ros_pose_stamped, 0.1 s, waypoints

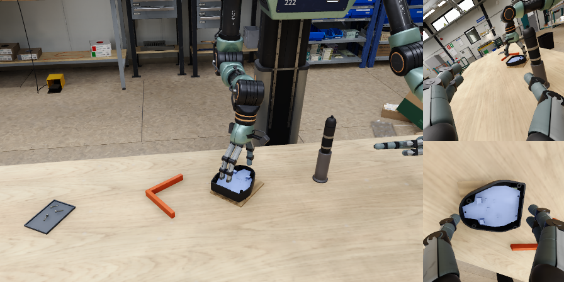R 398 -273 72, 13 -11 -99, 72 -67 17, 120, tips 0 -69 146, 12 68 146, -12 68 146. L 512 124 187, 0 -100 -1, -87 0 -50, 109, tips 0 64 145, 12 -63 147, -12 -63 147. Base. Camera 1282 -471 720, -85 11 -52, 13 99 0
right_pose: {position: {x: 0.3980, y: -0.2726, z: 0.0724}, orientation: {x: 0.914, y: 0.396, z: 0.036, w: 0.078}}
right_gripper: {position: 0.1199}
right_thumb: {thumb_x: 0.0000, thumb_y: -0.0691, thumb_z: 0.1457}
right_index: {index_x: 0.0115, index_y: 0.0680, index_z: 0.1465}
right_middle: {middle_x: -0.0115, middle_y: 0.0679, middle_z: 0.1464}
left_pose: {position: {x: 0.5121, y: 0.1241, z: 0.1868}, orientation: {x: 0.355, y: -0.614, z: 0.611, w: 0.351}}
left_gripper: {position: 0.1095}
left_thumb: {thumb_x: 0.0000, thumb_y: 0.0639, thumb_z: 0.1454}
left_index: {index_x: 0.0115, index_y: -0.0627, index_z: 0.1468}
left_middle: {middle_x: -0.0115, middle_y: -0.0626, middle_z: 0.1469}
base: {forward: 0.0000, left: 0.0000, turn_left: 0.000}

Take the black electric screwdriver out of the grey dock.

right_pose: {position: {x: 0.3926, y: -0.2678, z: 0.0764}, orientation: {x: 0.914, y: 0.396, z: 0.035, w: 0.078}}
right_gripper: {position: 0.1196}
right_thumb: {thumb_x: 0.0000, thumb_y: -0.0693, thumb_z: 0.1458}
right_index: {index_x: 0.0115, index_y: 0.0676, index_z: 0.1462}
right_middle: {middle_x: -0.0115, middle_y: 0.0680, middle_z: 0.1463}
left_pose: {position: {x: 0.5123, y: 0.1242, z: 0.1869}, orientation: {x: 0.355, y: -0.614, z: 0.611, w: 0.351}}
left_gripper: {position: 0.1102}
left_thumb: {thumb_x: 0.0000, thumb_y: 0.0638, thumb_z: 0.1454}
left_index: {index_x: 0.0115, index_y: -0.0631, index_z: 0.1467}
left_middle: {middle_x: -0.0115, middle_y: -0.0630, middle_z: 0.1468}
base: {forward: 0.0003, left: 0.0001, turn_left: 0.000}
